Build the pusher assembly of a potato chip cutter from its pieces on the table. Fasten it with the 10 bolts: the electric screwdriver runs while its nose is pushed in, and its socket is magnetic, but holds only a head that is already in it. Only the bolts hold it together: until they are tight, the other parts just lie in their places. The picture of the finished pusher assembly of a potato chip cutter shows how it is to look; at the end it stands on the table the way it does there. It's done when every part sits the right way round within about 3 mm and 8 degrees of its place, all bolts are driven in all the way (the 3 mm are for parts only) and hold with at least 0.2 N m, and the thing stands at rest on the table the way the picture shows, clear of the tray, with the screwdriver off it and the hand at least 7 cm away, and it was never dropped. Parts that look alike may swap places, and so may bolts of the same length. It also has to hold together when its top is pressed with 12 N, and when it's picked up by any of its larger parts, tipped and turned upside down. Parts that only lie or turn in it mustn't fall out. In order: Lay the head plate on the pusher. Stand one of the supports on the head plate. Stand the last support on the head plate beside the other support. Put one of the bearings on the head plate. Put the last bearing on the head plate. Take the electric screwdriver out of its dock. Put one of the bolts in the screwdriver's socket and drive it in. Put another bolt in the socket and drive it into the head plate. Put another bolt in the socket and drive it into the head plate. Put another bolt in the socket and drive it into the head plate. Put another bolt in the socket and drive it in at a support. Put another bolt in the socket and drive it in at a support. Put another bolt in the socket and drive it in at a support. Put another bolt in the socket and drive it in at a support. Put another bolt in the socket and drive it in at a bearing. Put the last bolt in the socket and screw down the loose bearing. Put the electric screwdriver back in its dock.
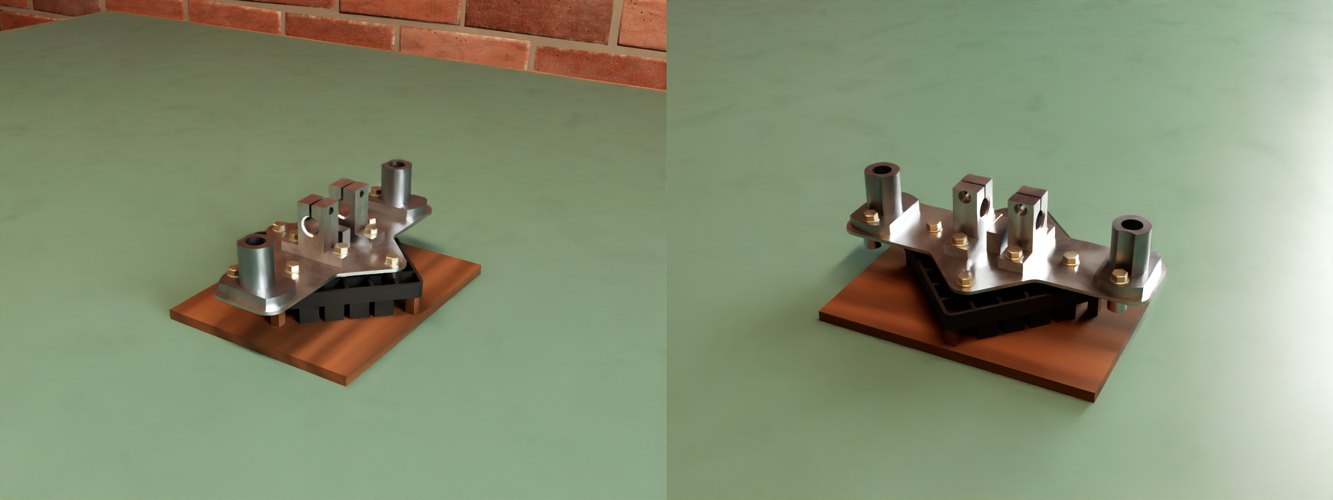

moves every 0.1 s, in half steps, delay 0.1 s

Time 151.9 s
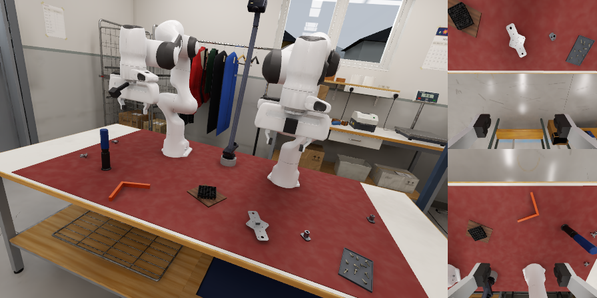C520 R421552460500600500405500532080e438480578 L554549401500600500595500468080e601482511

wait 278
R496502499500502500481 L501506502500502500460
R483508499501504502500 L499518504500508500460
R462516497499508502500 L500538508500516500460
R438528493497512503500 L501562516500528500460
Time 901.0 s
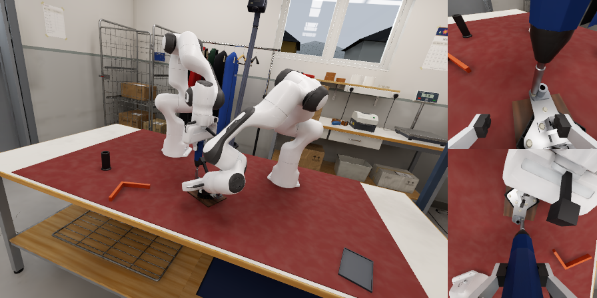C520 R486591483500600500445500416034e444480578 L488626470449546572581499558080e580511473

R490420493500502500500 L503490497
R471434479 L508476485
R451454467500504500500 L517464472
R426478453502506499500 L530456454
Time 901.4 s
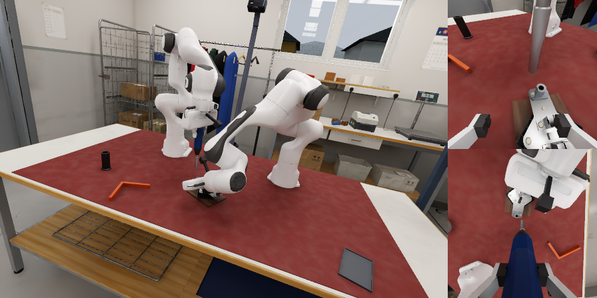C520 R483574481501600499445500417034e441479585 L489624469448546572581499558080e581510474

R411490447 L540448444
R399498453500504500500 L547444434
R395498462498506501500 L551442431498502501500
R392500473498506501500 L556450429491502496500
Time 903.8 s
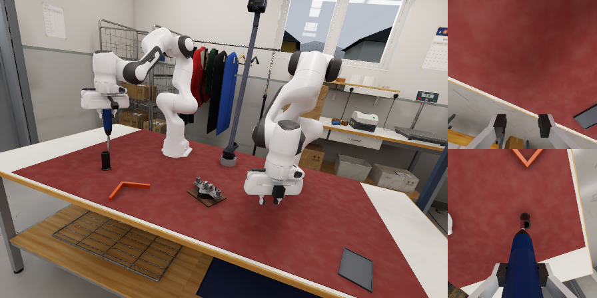C520 R371575508500600500431500428034e431481603 L556607414500600501598500519040e598487499

R480502504
R490500503500502500500
R496500501
hold
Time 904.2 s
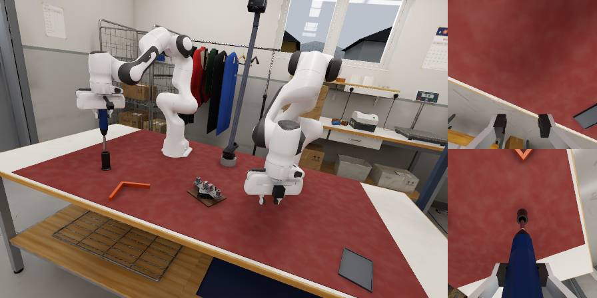C520 R366576509500600500431500428034e430481600 L556607414500600501598500519040e598487499

hold
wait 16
R500498500
R502502499
R502508499
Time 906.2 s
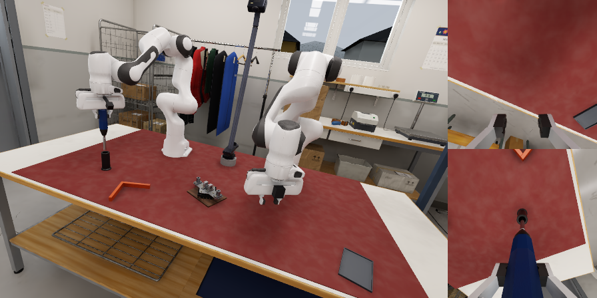C520 R366576509500600500430500428034e430481600 L557607414500600501598500519040e598487499

R500516500
R500520500
R502526501
R502530501
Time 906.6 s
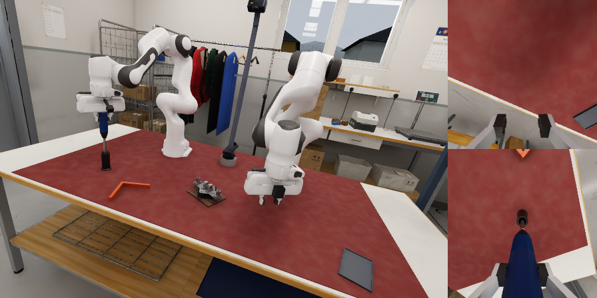C520 R366580509500600500430500428034e429481599 L556607414500600501598500519040e598487499

R502534499
R499536498
R500540500
R501540502
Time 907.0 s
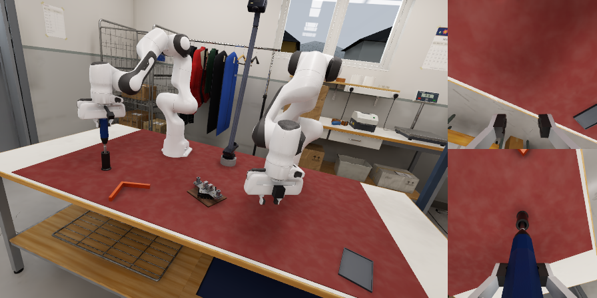C520 R366588509500600500430500428034e428480594 L556607414500600501598500519040e598487499

R501538502
R500532500
R499526498
R499518498
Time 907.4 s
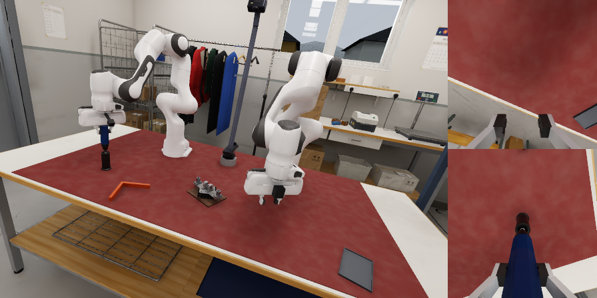C520 R366597509500600500430500428034e427480588 L557607414500600501598500519040e598487499

R500512500
R500508500
R500508500
R500506500
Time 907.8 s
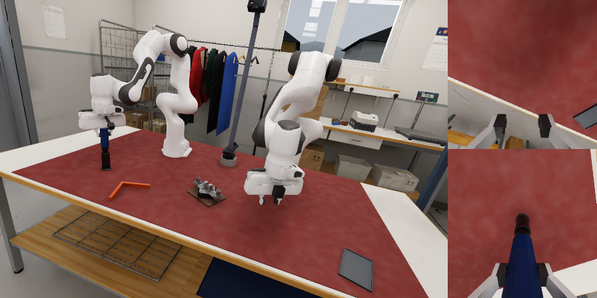C520 R366600509500600500430500428034e426480585 L557607414500600501598500519040e598487499

R500504500
R500502500
R500502500
R500502500
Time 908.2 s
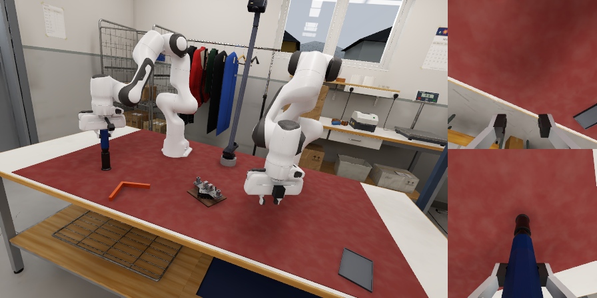C520 R366601509500600500430500428034e426480583 L557607414500600501598500519040e598487499

hold
hold
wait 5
R500500500500500500516
hold
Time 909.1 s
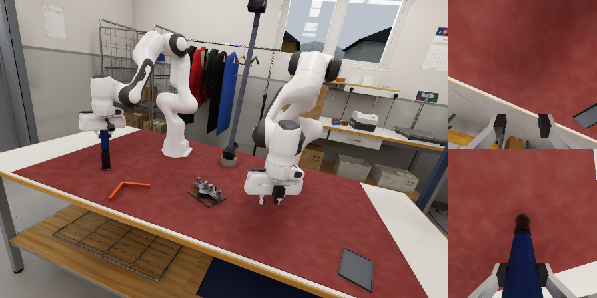C520 R366601509500600500430500428034e426481583 L557607414500600501598500519040e598487499

hold
hold
R500500500
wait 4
R500498500
R502496499
R500490500
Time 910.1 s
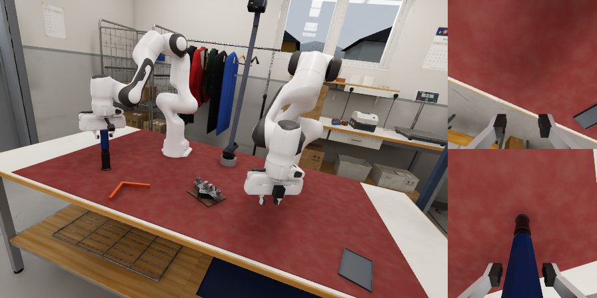C520 R366601509500600500430500428050e426481583 L557607414500600501598500519040e598487499

R500484500
R500472500
R502460499
R501444502
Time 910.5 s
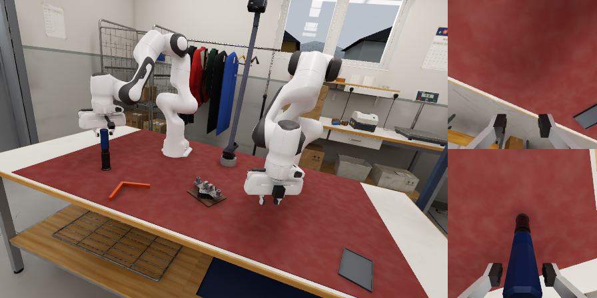C520 R366598509500600500430500428050e426480586 L556607414500600501598500519040e598487499

R501434502
R500430500
R501434498
R502448499
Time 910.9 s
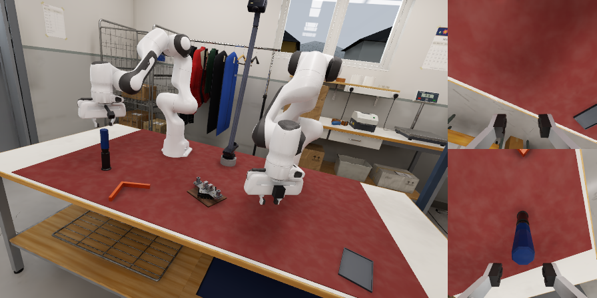C520 R366585509500600499430499428050e429480596 L557607414500600501598500519040e598487499

R500464500
R498482501
hold
R500500500
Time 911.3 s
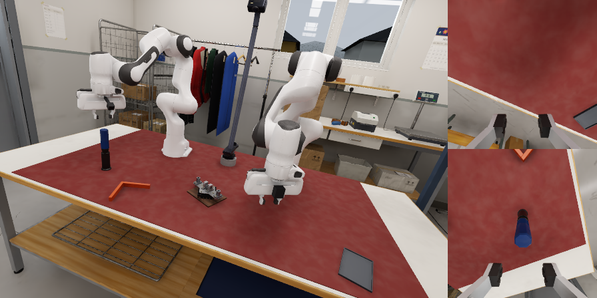C520 R366576509500600499430500428050e430481601 L557607414500600501598500519040e598487499

hold
hold
hold
hold
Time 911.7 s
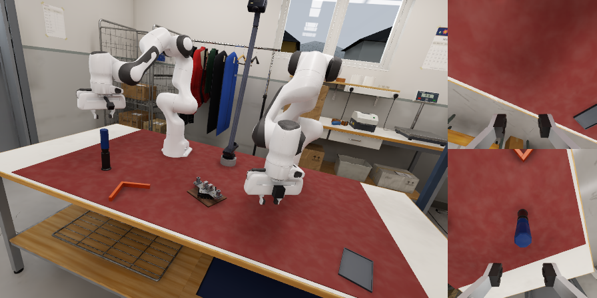C520 R366576509500600500430500428050e430481601 L556607414500600501598500519040e598487499

hold
hold
hold
hold
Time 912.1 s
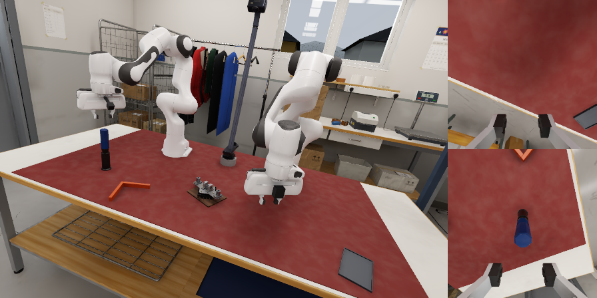C520 R366576509500600500430500428050e430481601 L556607414500600501598500519040e598487499

done
